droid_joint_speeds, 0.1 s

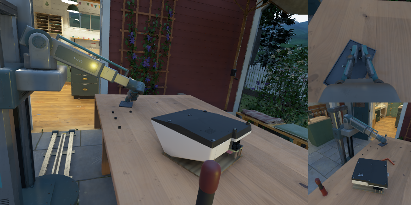R joints -9 67 72 75 57 -77 70, 569 275 790, -14 81 -57, 99 17 0, 11. Torso joints 668. Base. Camera 263 -1073 1163, 35 90 -26, 94 -34 10

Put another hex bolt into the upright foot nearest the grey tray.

[0.00, -0.02, 0.002, 0.002, 0.00, 0.01, -0.01, 0.88, 0.000, 0.000, 0.000, 0.00]
